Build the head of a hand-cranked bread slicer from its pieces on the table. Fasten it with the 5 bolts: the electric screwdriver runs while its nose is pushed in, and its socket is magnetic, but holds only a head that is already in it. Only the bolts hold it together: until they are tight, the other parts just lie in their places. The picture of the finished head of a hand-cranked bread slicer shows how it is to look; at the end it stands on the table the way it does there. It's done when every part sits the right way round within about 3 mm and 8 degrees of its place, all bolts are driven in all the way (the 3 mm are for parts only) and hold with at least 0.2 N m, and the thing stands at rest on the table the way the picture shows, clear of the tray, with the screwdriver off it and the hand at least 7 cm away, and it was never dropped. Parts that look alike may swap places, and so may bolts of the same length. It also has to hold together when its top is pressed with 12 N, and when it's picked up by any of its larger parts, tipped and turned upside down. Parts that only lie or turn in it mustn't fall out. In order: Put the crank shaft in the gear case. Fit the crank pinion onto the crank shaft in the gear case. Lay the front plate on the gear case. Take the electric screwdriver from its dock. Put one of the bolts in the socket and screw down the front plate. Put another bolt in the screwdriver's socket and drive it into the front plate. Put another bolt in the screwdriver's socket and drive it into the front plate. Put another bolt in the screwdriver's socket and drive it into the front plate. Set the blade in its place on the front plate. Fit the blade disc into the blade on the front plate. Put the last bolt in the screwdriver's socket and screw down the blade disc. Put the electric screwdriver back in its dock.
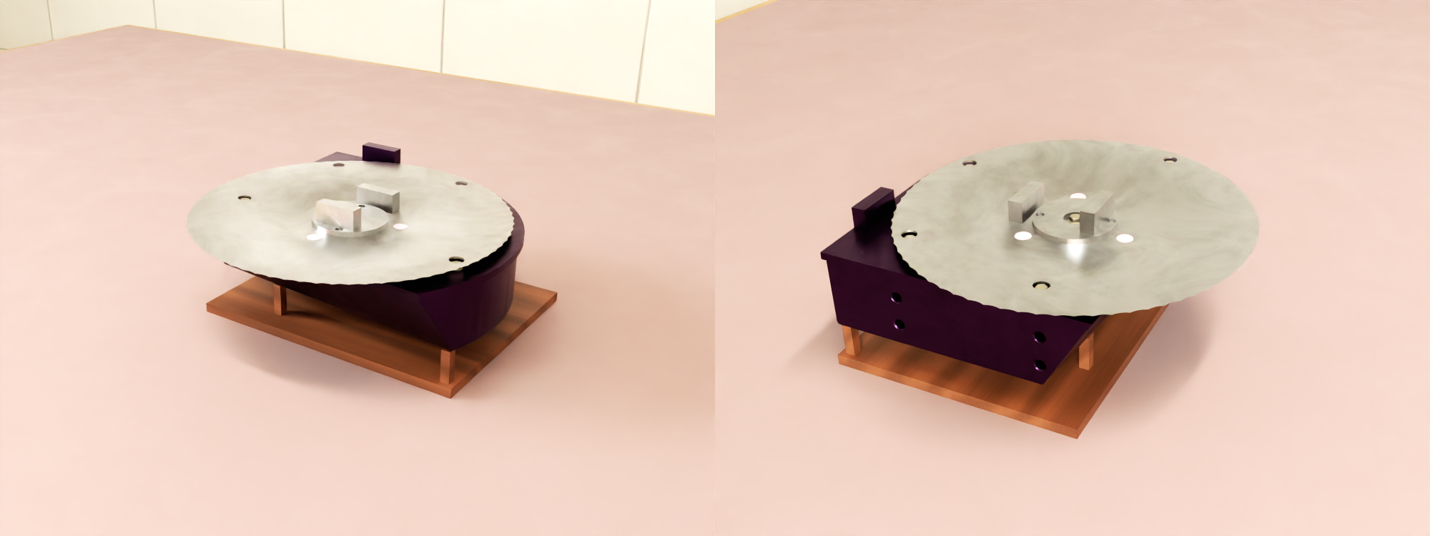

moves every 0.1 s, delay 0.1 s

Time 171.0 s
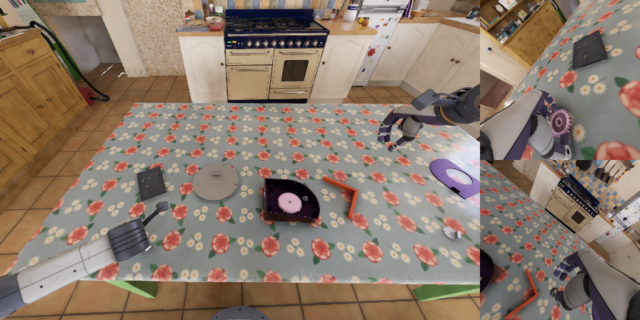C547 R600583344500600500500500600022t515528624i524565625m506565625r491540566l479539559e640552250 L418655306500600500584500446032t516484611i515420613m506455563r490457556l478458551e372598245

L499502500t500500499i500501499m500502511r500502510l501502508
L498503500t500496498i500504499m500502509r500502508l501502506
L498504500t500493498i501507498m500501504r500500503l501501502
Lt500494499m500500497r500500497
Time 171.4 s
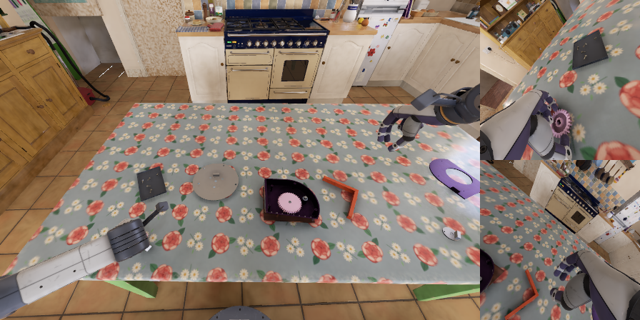C547 R600582345500600500500500600022t515528624i524565625m506565625r491540566l479539559e640552250 L418655306500600500584500446031t516485611i516421612m506457571r490460564l479461557e372598245

Lt500495499i500505500r500500497
Lt500494499m500500497r500500497l500499498
Lt501491498i501509498m500500497l500499498
L500503499m500500497r500499497l500499498
Lt501491498m500499498l500499498
Lm500499498r500499498
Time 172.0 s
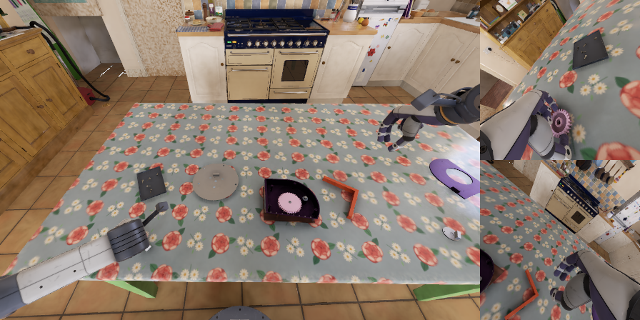C547 R600583344500600500500500600022t515528624i524565625m506565625r491540566l479539559e640552250 L418655307500600501584501446030t515484610i516422611m506457565r490459558l479459553e372598245

hold
Lm500499499r500499499l500500499
Lm500499499r500499499
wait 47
R496501500500500501500 L500500500
R486504500501500505500 L500495500
R474508500501500509500m500501500 L500487501
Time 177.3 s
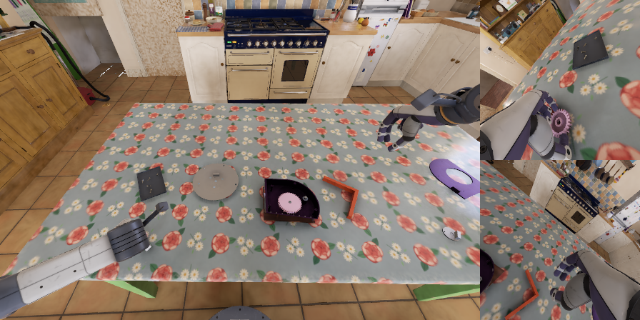C547 R599583344499600500500500600022t515528624i524565625m506565625r491540566l479539559e640552250 L418655306500600500584500446031t516484609i516422611m506455563r490458556l478459551e372598245

R463512501501500513500 L501479501
R456514501501499515500t500498500i500502500m500502500 L505476504498498496500
R455515499501499516500 L513477511493495488500
R456515497501499517500t500496500i500504500m500504500e499500505 L522480518488493481500e509507521
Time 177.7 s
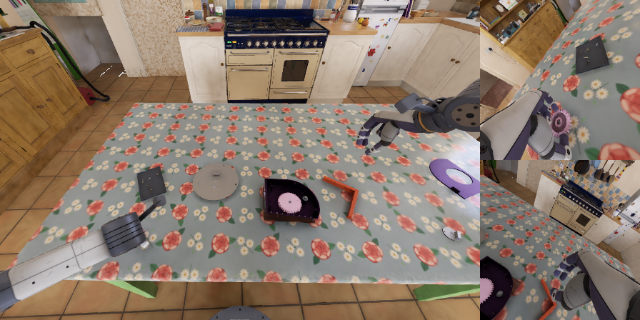C547 R584587345482598501500499600023t515528624i524566625m506566625r491540566l479539559e640553252 L419648307502600499585498447031t516484609i516422611m506455563r490458556l478459551e371596246

R455516498501499517500 L528483522486492476500e511508527
R454515499501499517500t500494500i500506500m500506500 L532485523486491473500e508501529
R454516499500499517500 L533487523487491472500e504494528
R455516499501500517500t500493500i500506500m500507500 L532487524488491472500e504492524
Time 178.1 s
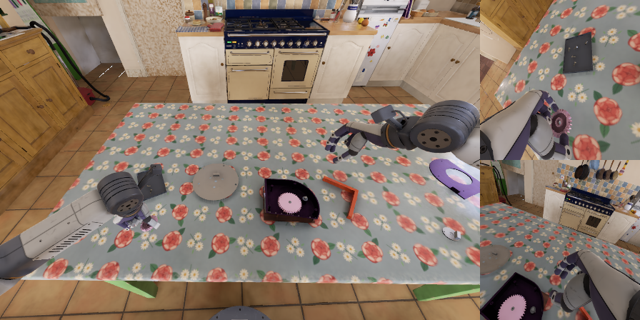C547 R564593344459591502499497600032t515524624i524570625m506570625r491540566l479539559e639554256 L431640315535592484583462460030t516484609i516422611m506455563r490458556l478459551e375599257

R457517499501500517500i500504500 L531488521488491471500
R457517498501499517500t500493500i500506500m500506500 L532488520489491470500t500491498
R456518499501499517500 L532489520491491470500
R454518500501499517500t500493500i500507500m500506500 L532489521492490470500
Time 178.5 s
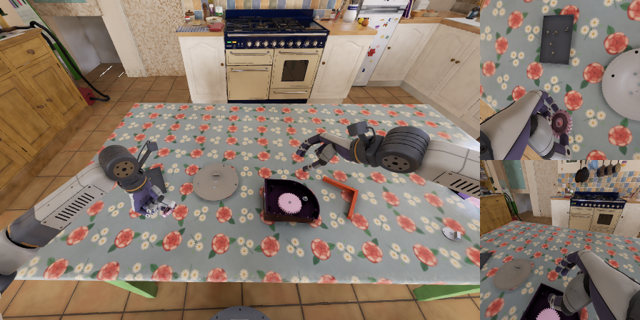C547 R545600343439579502498496600045t515517624i524577625m506577625r491540566l479539559e637558263 L446634324571566477563425480030t515484610i516422611m506455563r490458556l478459551e379600265

R453518501501499517500 L533489522493490470500
R453518501500500516500t500495500i500505500m500505500e483534524 L534489521494490470500t501491498
R452518500500500517500 L534488521495490470500
R453516500501500517500 L534488519496491470500
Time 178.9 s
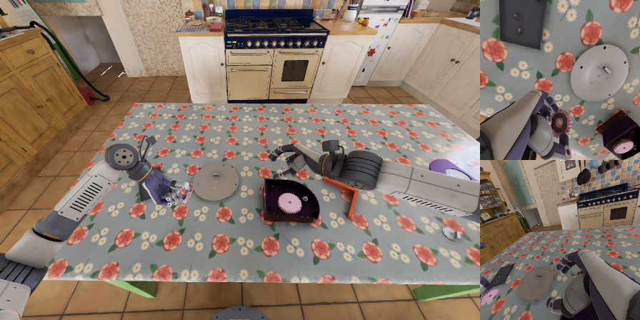C547 R524607343421562501498495600059t515510624i524584625m506583625r491540566l479539559e631570273 L461628333595527483527404496030t515484610i516422611m506455563r490458556l478459551e387608266

R454517500501500517500 L534488518497491471500
R455517501500500516500 L531490515498492474500
R458517500500500515500 L524493512499493480500
R463514499501500514500 L514497507500495488500
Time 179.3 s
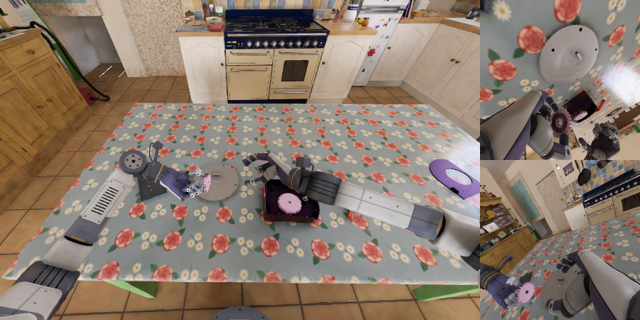C547 R504614343409541501498495600062t515508624i524585625m506585625r491540566l479539559e619593278 L475621341599486495486401501030t515484610i516422611m506455563r490458556l478459551e398619266

R472511499501500510500 L506499503500498494500
R481506500500500507500
R492502501
hold
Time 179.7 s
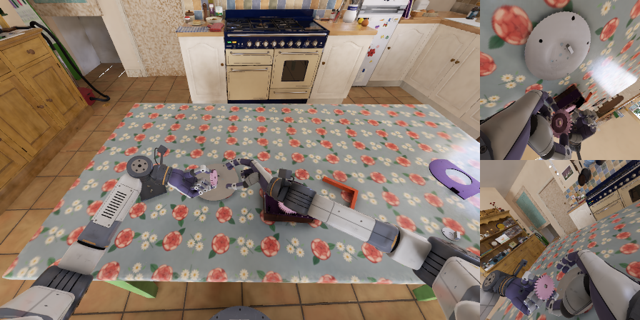C547 R491618343404527500499494600062t515508624i524585625m506585625r491540566l479539559e608609275 L479620343597474499474403501030t515484610i516422611m506455563r490458556l478459551e403622265

hold
hold
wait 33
Lt502491498
hold
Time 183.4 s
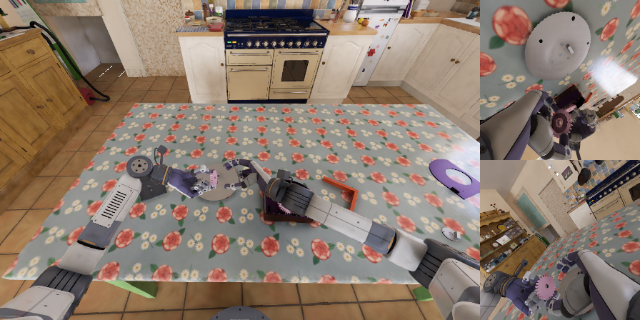C547 R491618343403526500499494600062t515508624i524585625m506585625r491540566l479539559e607610275 L479620343597474499474403501030t515484610i516422611m506455563r490458556l478459551e403622265

Lt501491498
hold
hold
hold
hold
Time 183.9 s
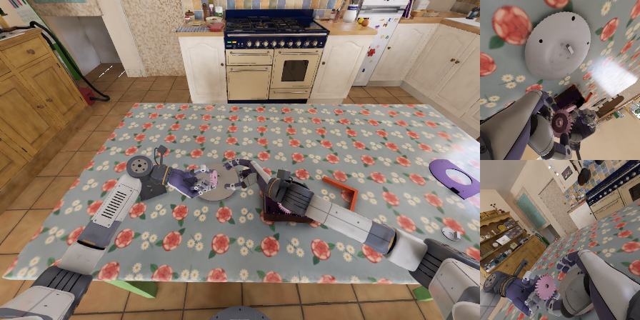C547 R491618343403526500499494600062t515508624i524585625m506585625r491540566l479539559e607610275 L479620343597474499474403501030t516484610i516422611m506455563r490458556l478459551e403622265

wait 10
R499500500
R493501498499502502500e492511496
R485502496498506506500
R482503495497506506500
R484503497498505504500
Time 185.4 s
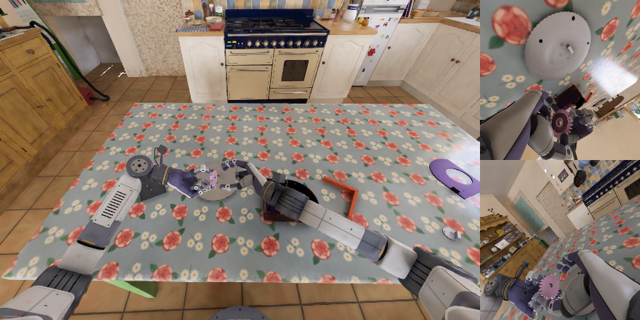C547 R487618342402521505504496600062t515508624i524585625m506585625r491540566l479539559e603615272 L479619343597474499474403501030t516484610i516422611m506455563r490458556l478459551e402622265

R487503500499503503500 Lt500491498
R489503501
R491502501
R491502501
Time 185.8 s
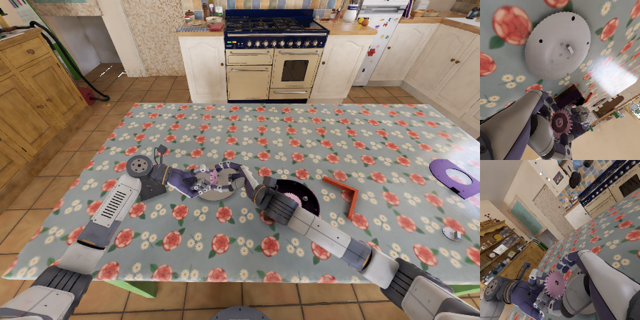C547 R481619342402518508507498600062t515508624i524585625m506585625r491540566l479539559e595622269 L479619343597474499474403501030t516484610i516422611m506455563r490458556l478459551e403622265

R494501501
hold
hold
hold
R500500500
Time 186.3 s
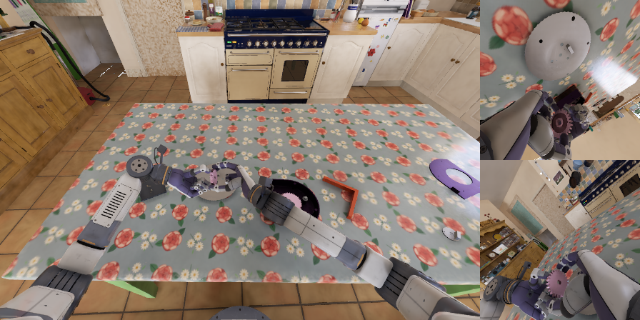C547 R479619343402518508507498600062t515508624i524585625m506585625r491540566l479539559e592623269 L479619343597474499474403501030t516484610i516422611m506455563r490458556l478459551e402622265

hold
Rt500503500i500499500m500499500
Rt500508500i500497500m500497500r500500499l500500499
Rt501513500i499494500m500495500r500500497l500500497
Rt501516499i499492500m500493499
Rt500509499i500495500m500495499r500500497
